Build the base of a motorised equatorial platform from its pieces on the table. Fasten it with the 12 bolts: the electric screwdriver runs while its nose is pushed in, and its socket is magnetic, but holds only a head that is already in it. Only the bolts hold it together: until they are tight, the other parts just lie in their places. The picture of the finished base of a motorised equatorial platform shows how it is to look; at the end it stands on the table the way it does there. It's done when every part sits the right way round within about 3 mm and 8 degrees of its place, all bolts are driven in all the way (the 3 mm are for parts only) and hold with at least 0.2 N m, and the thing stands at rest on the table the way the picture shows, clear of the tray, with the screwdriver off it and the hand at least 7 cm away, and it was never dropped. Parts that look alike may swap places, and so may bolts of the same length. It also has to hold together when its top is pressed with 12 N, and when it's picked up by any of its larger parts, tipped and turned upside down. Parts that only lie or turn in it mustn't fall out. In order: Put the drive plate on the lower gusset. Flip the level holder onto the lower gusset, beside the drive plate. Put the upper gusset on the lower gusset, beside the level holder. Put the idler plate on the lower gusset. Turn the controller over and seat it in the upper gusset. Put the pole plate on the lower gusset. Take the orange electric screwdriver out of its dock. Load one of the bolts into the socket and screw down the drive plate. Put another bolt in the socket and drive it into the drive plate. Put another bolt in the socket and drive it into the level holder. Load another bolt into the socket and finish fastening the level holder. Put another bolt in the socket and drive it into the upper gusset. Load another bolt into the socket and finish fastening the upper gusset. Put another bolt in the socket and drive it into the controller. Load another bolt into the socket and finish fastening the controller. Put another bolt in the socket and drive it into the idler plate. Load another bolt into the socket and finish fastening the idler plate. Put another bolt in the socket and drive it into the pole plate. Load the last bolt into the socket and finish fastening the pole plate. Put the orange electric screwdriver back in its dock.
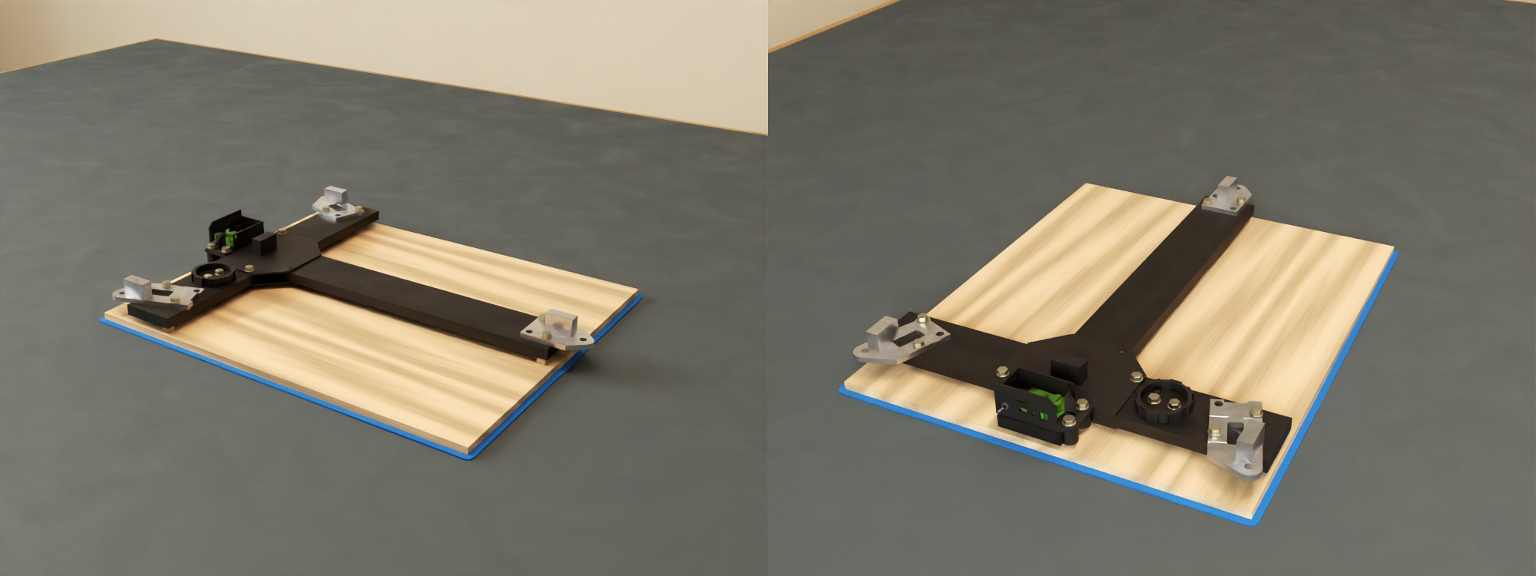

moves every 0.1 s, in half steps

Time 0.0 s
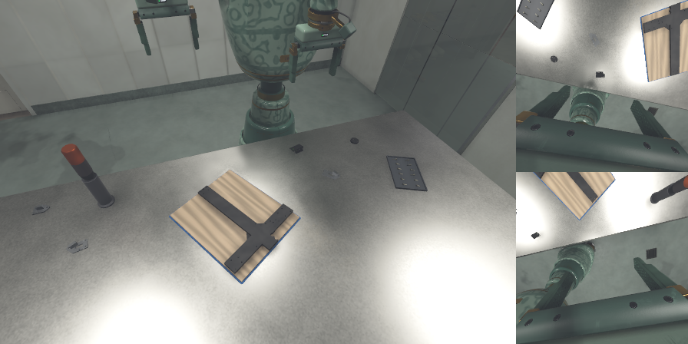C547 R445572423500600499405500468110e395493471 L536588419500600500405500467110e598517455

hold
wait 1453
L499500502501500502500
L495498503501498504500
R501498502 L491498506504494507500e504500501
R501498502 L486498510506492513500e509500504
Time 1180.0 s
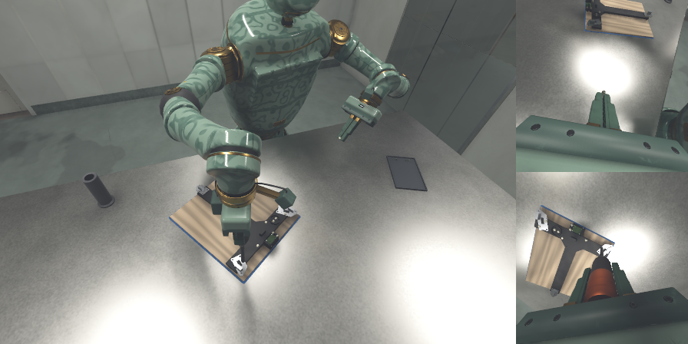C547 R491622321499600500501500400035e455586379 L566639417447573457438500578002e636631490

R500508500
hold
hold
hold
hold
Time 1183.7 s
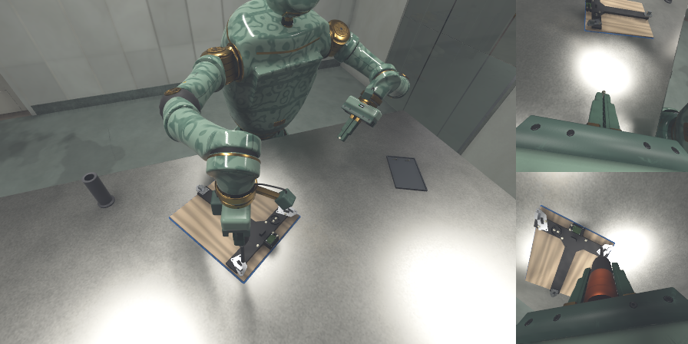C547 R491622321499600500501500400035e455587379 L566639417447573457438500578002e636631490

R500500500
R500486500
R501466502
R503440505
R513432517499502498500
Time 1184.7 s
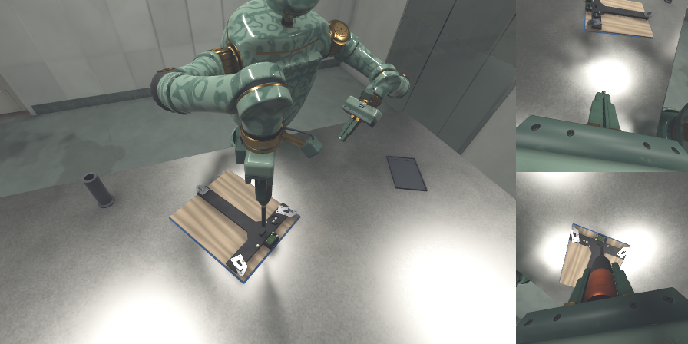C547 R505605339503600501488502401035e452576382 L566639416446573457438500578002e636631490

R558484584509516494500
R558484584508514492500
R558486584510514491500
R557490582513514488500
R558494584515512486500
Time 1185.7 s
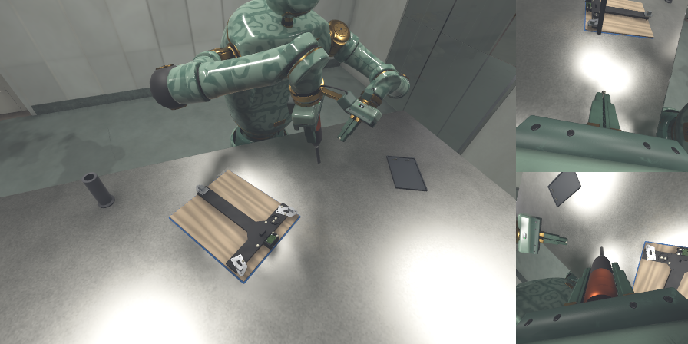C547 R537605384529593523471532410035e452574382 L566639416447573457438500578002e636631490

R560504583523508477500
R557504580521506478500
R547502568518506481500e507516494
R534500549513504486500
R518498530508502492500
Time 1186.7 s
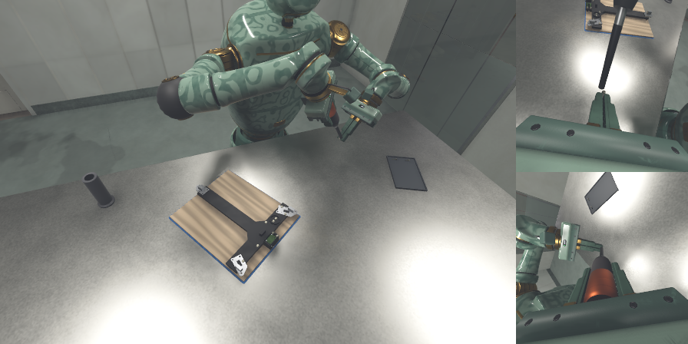C547 R550606401545581537473552419035e455580380 L566639416447573457438500578002e636632490

hold
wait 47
R499498504
R496500507
R496502507
R498502507
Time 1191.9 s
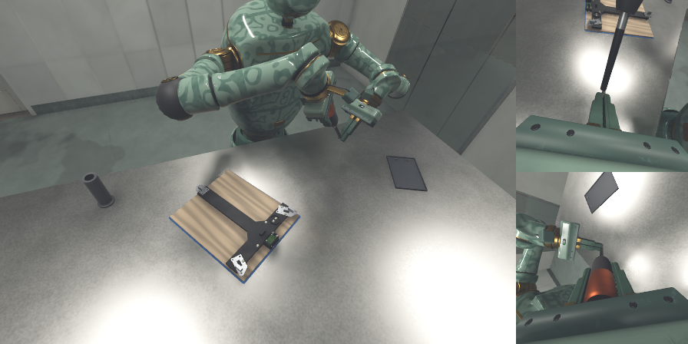C547 R550607402545581537473552419035e454580380 L566639416447573457438500578002e636632490

R500504506
R502504506
R501504504
R499502504
R500500506
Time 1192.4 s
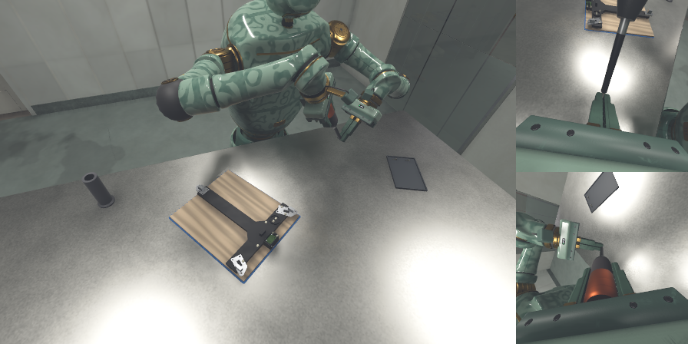C547 R550608403545581536473551419035e454581380 L566640417447573458438500578002e636632490

R502498506 L498494501
R505500503
R504502501
R500502500
R498502501
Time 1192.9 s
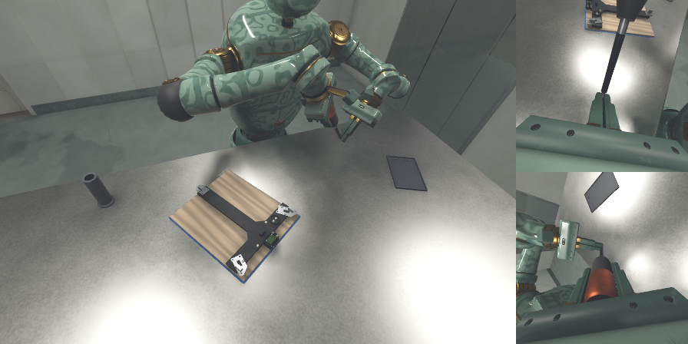C547 R550608403545581537473552419035e455581380 L566640416447573458438500578002e636631490

R497502503
R499502504
R501502504495490495500
R503500503487476489500
R502500501479462483500
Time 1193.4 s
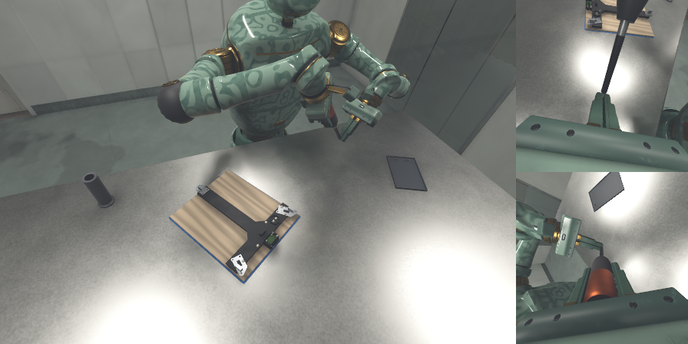C547 R550608403545582537486547413035e455582380 L566639416447573457438500578001e636631490

R502500501473448476500
R500500500467442471500
R500500500467440471500
R501500502467440471500
R502498501467440471500
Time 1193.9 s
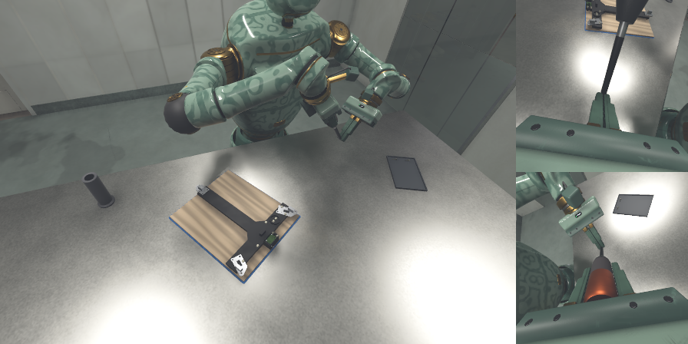C547 R550609403545581537545515412035e457589378 L566639416447573457438500578001e636631490

R502498501467442471500
R502500501470444473500e508518498
R501500502489478489500
R499500504513524509500
R499498504527550522500
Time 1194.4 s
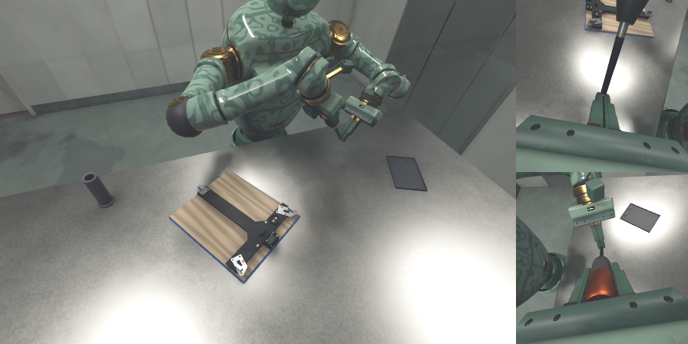C547 R549609403545581537558504418035e458591378 L566639416447573457438500578001e636631490

R501498504532556527500
R501498504534558526500
R501498504531558525500
R501498504521538515500
R501498502505510503500
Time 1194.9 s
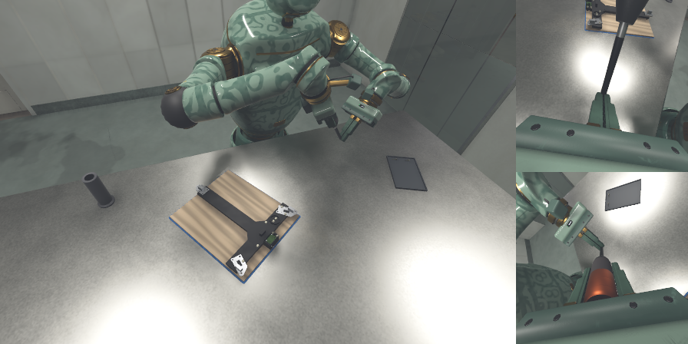C547 R550608403545581537515534407035e456585379 L566639416447573457438500578001e636631490

R501498502
hold
hold
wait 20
L498500501500500500520
hold
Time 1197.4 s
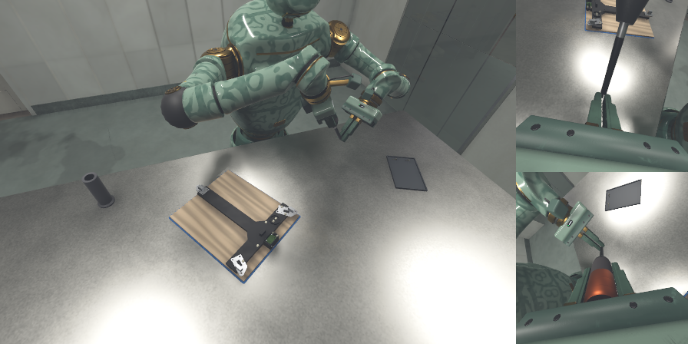C547 R550609403545581536515533407035e456585379 L566639416447573457438500578019e636631490

hold
L499498502
hold
hold
hold
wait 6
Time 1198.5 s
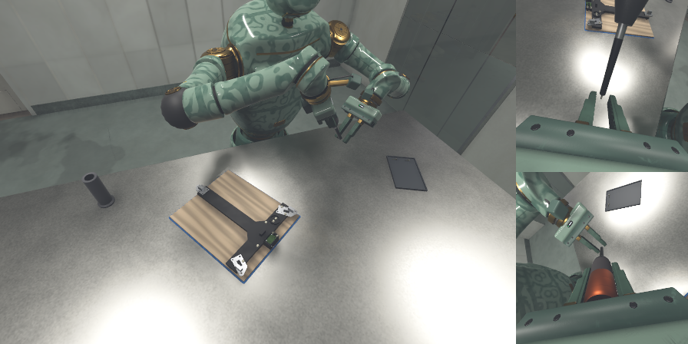C547 R550609403545581536516533407035e456586379 L566639416447573457438500578022e636631490

hold
hold
hold
hold
hold
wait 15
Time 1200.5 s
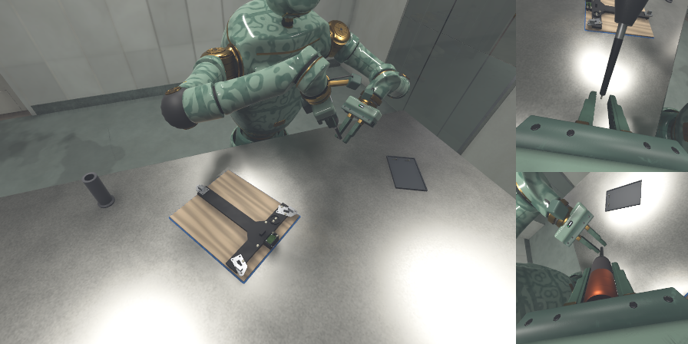C547 R550609403545581536516533407035e456586379 L566639416447573457438500578022e636631490

hold
hold
hold
hold
hold
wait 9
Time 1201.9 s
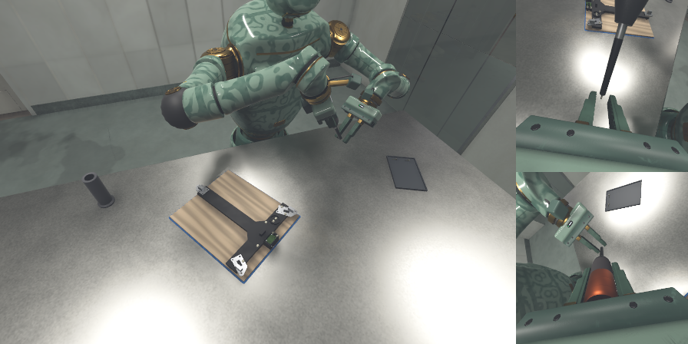C547 R550609403545581536516533407035e456586379 L566639416447573457438500578022e636631490

hold
hold
hold
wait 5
R493490498 L505494503501498502500
R485482490 L517484508504494501500
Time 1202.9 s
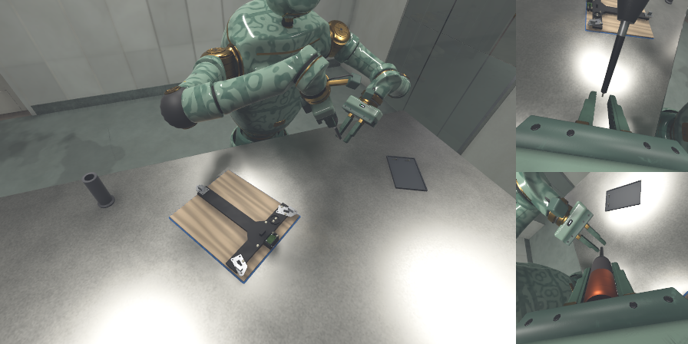C547 R549608403545581537516533407035e456585379 L567639417447573457437499577022e637631490

R473478470497500503500 L529484507513482503500
R459482449494500508500 L540492504526466505500
R449488435493502512500 L548500500535456507500
R444488430491502513500 L551502499539450508500
R444490430489502513500 L553504498540448510500
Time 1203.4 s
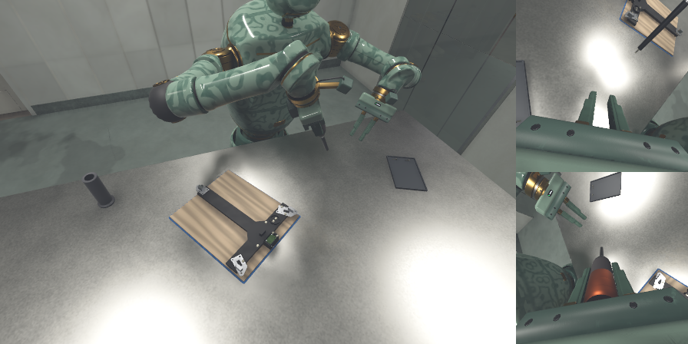C547 R537604387538587531512528405035e450582381 L579638416457582462414476545022e641621492

R445492426489502513500 L553504498540448510500
R442492424489502513500 L555504498539446508500
R440490425487502514500 L553504498538446504500
R439490425487502514500 L552504501536444503500
R439494427489502513500 L553506498532442502500e501472496
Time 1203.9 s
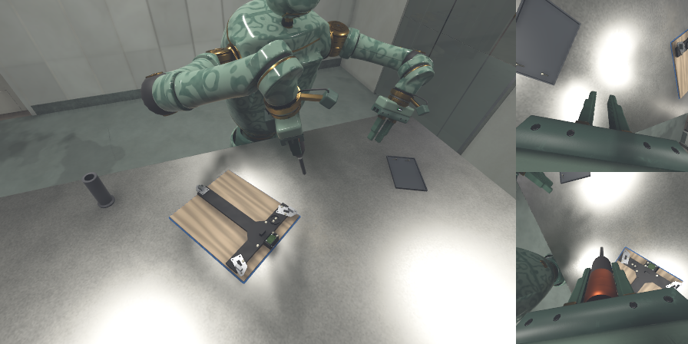C547 R521602366527594521507520402035e446579382 L595639415469591474408464484022e644610492

R439500427490502515500 L553510496529440500500
R441502427490502515500 L550514495529440499500
R439506425489502513500 L553516496528438497500
R439506425487502514500 L551516497526438495500
R439508427488502516500 L549516499521438492500
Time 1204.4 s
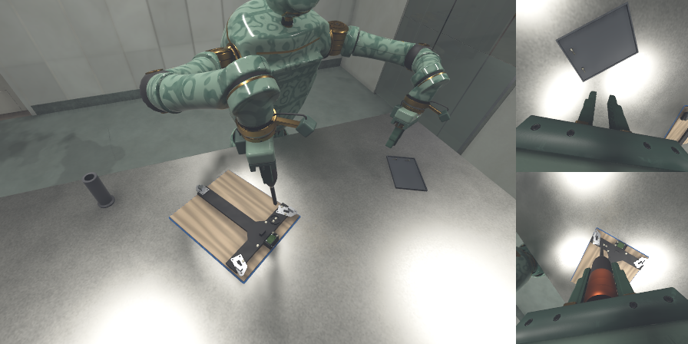C547 R504604345514598511504511401035e446577383 L610644413483597485435478428022e644603490

R441508427489502513500 L551516499518438491500
R440510425489502513500 L553516498518436491500
R440512423488502516500 L551516497518436489500
R444514430489502513500 L549520499516440490500
R451520443490502511500 L548528500514444490500
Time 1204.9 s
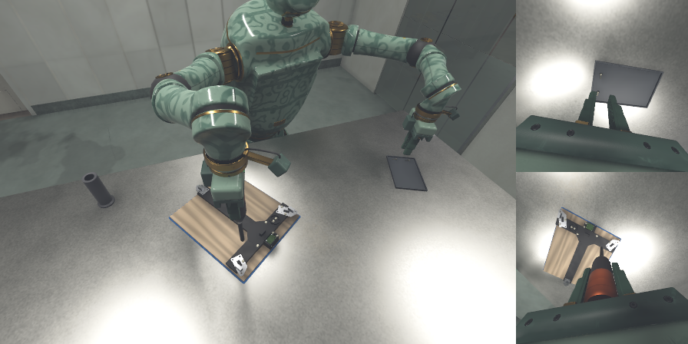C547 R488609325502600503501503400035e451578381 L625650412498600497487496401022e643598486

R469526463492502508500 L531534500511460493500
R485528483 L515534502505480497500
R495518495 L505524503
L501508502500498500500
hold
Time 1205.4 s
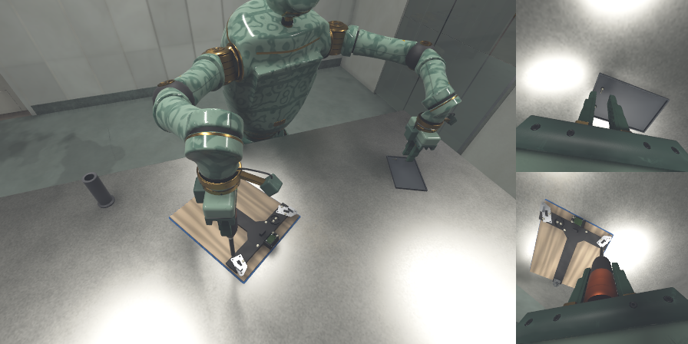C547 R485614321499600500500500400035e452582380 L629657412500600501502501400022e642599484

hold
hold
hold
hold
hold
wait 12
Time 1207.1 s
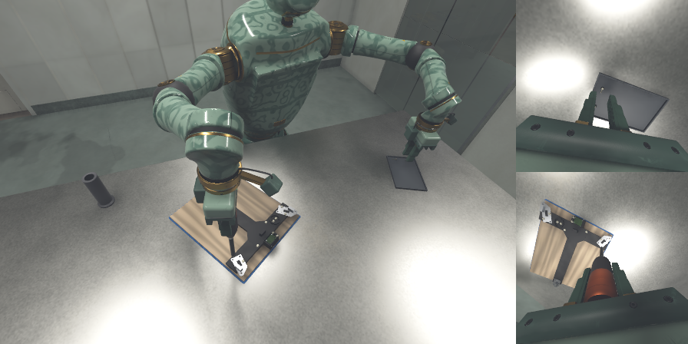C547 R485614321499600500500500400035e452582380 L629657412500600501501501400022e642599484

hold
hold
hold
hold
hold
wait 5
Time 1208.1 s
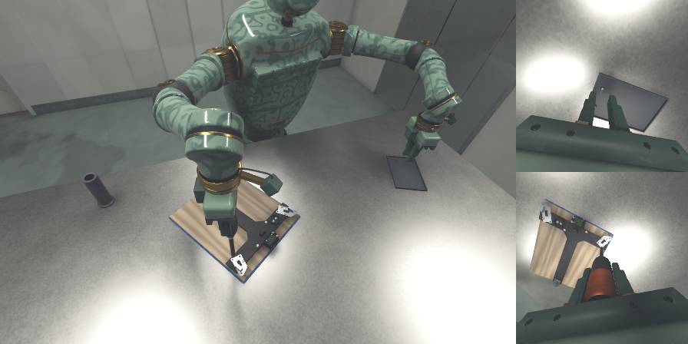C547 R485614321499600500500500400035e452582380 L629657412500600501501501400022e642599484

hold
hold
hold
hold
hold
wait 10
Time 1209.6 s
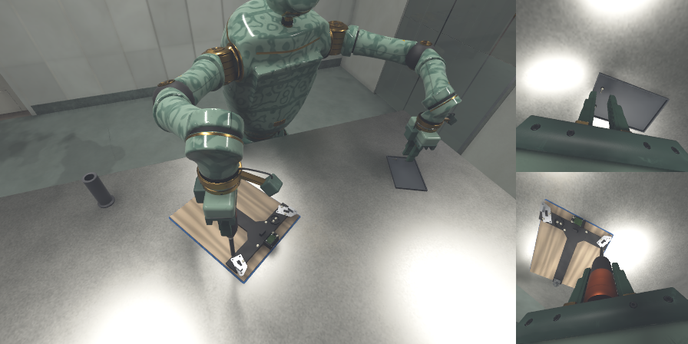C547 R485614321499600500500500400035e452582380 L629657412500600501501501400022e642599484

hold
hold
hold
hold
hold
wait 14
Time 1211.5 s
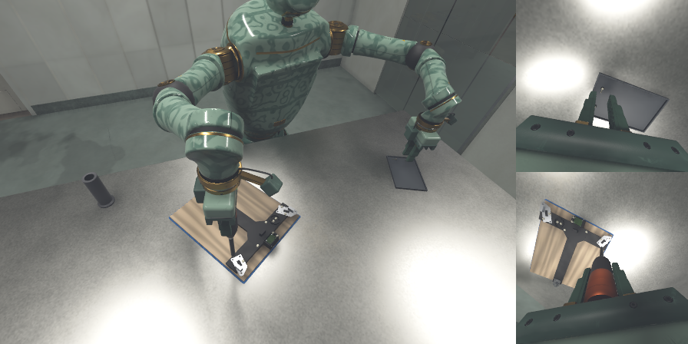C547 R485614321499600500500500400035e452582380 L629657412500600501501501400022e642599484

hold
hold
hold
hold
hold
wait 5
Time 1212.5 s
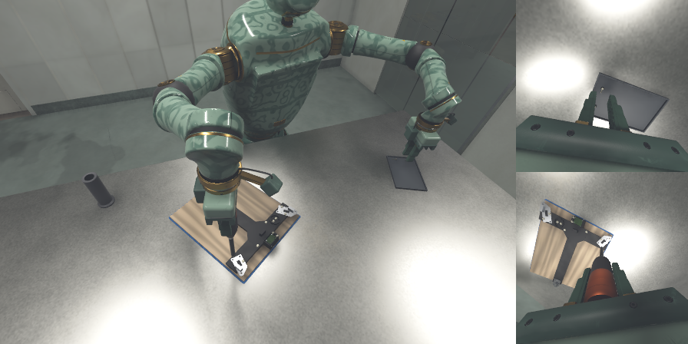C547 R485614321499600500500500400035e452582380 L629657412500600501501501400022e642599484

hold
hold
hold
hold
hold
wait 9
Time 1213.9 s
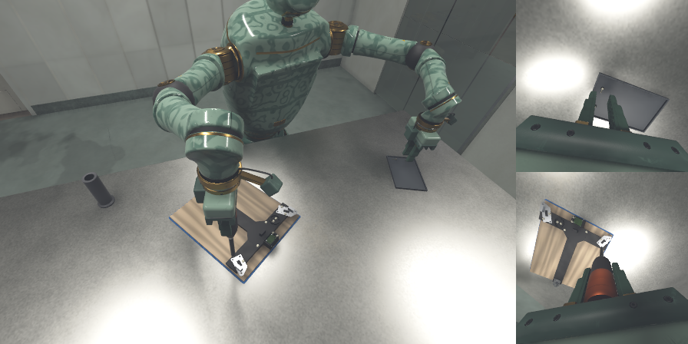C547 R485614321499600500500500400035e452582380 L629657412500600501501501400022e642599484

hold
hold
hold
hold
hold
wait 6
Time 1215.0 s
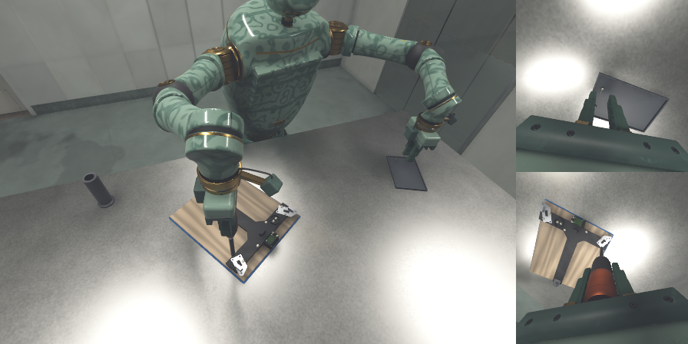C547 R485614321499600500500500400035e452582380 L629657412500600501501501400022e642599484

hold
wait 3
R499498502 L499498502500500500487
R499504502 L499500502500502500500
R497514503 L501504502498504499500
R497518503 L500506500498504499500
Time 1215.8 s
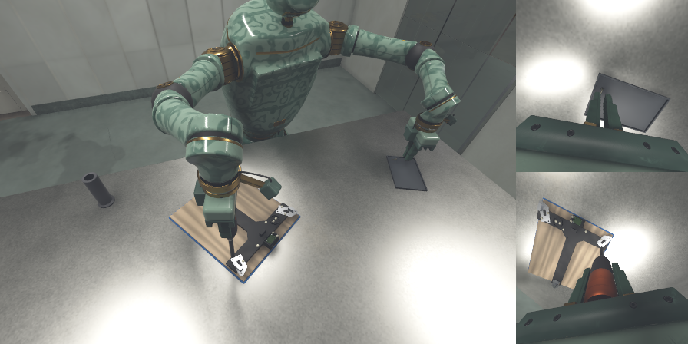C547 R485617322499600500500500400035e451583380 L629657412501600500500500400007e642600485

R497516503 L498504501500504500500
R496510501 L499504502500504500500
L499506502500504500500
R501496502 L499506502500504500500
R505496503 L499506502500504500500
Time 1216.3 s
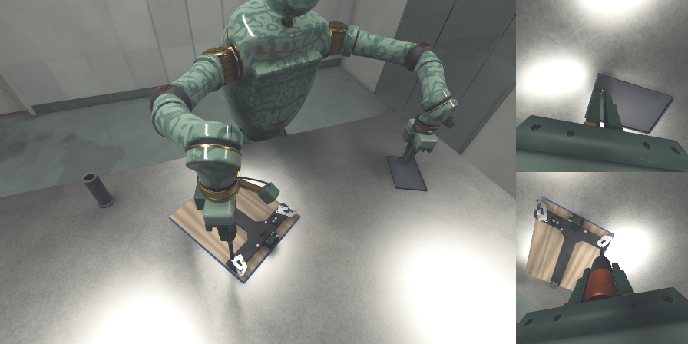C547 R485619321499600500500500400035e450585380 L628659412500600500496500400007e642601485

R501496504 L499508502
R495496505 L501512502
R495496503
R499496496 L498502501500500500493
R504496499501500502500
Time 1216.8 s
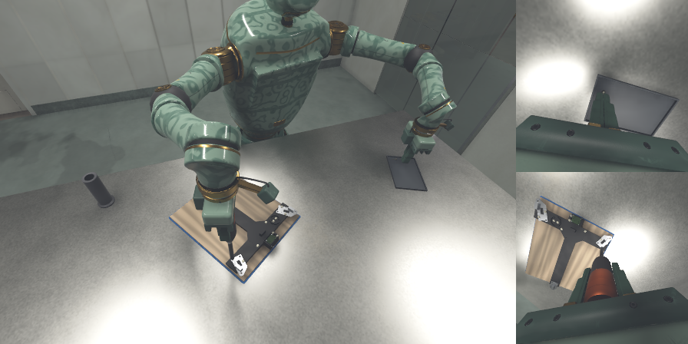C547 R485619321500600500500500400035e450585380 L628661412501600500495500400000e642602484

R506498507
R500498506
R492498502
R496498499
R503496497
